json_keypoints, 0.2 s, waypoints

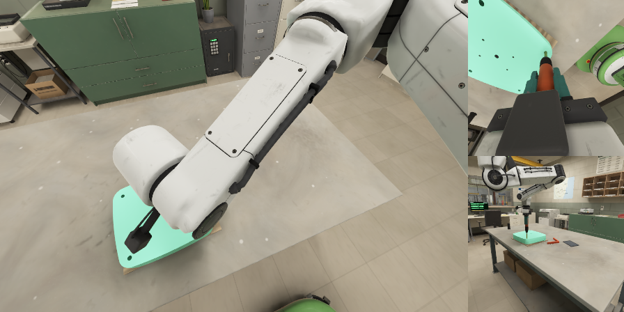R 637 227 976, 0 1 -100, -65 -76 0, 30. Base. Head -20 56. Camera 509 171 1370, 52 -19 -83, -34 -94 0
{"arm": {"points": [637.8, 225.8, 1096.2, 653.6, 245.9, 976.3, 621.0, 207.6, 976.1]}, "base": [0.0, 0.0, 0.000], "head": [-0.347, 0.979]}

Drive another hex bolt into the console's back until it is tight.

{"arm": {"points": [638.6, 225.6, 1096.8, 644.6, 234.4, 976.8, 631.0, 218.1, 976.8]}, "base": [-0.1, -0.4, 0.000]}
